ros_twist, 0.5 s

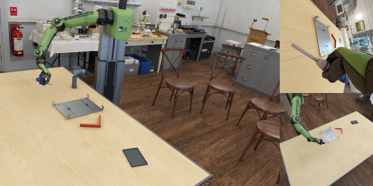R 271 -630 883, 38 -40 -83, 66 75 -5, 8, tips 15 36 122, 24 60 124, 7 59 124, -10 44 56. Base. Camera 2065 -723 1657, -82 41 -40, 38 91 15

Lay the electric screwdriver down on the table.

twist: {linear: {x: -0.073, y: -0.006, z: -0.041}, angular: {x: 0.25, y: 0.26, z: -0.60}}
gripper: {position: 0.000}
thumb: {thumb_x: 0.000, thumb_y: 0.000, thumb_z: 0.000}
index: {index_x: 0.000, index_y: 0.000, index_z: 0.000}
middle: {middle_x: 0.000, middle_y: 0.000, middle_z: 0.000}
ring: {ring_x: 0.000, ring_y: 0.000, ring_z: 0.000}
cmd_vel: {linear: {x: 0.000, y: 0.000}, angular: {z: 0.000}}
